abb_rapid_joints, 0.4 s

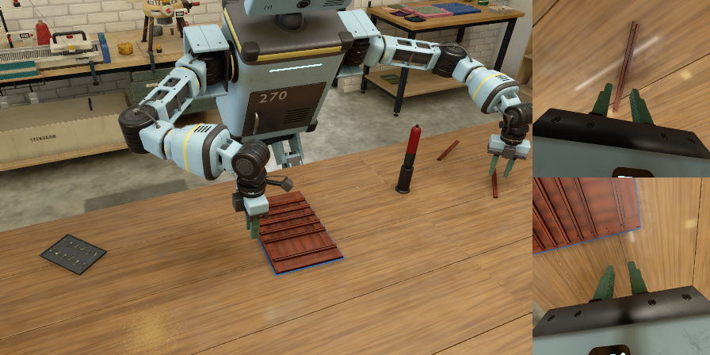R joints 102 48 -79 96 -99 91 -40, 531 -269 882, 0 1 -100, 100 -3 0, 25. L joints 95 74 -83 71 -91 75 -47, 468 614 813, 0 0 -100, 68 73 0, 32. Torso joints 410. Base. Camera 1305 -531 1604, -77 30 -57, 35 94 1
T_ROB_R: MoveAbsJ [102.4,47.6,-79.4,96.3,-98.8,91.1,-40.2], vmax, fine, tool0;
T_ROB_R: g_MoveTo 25.3;
T_ROB_L: MoveAbsJ [94.6,74.3,-83.0,70.9,-91.2,74.9,-46.6], vmax, fine, tool0;
T_ROB_L: g_MoveTo 32.3;
Set_torso [409.8];
Set_base [0.0,0.0,0.0];

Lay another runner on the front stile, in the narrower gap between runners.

T_ROB_L: MoveAbsJ [91.0,72.3,-83.6,67.5,-90.5,70.7,-47.6], vmax, fine, tool0;
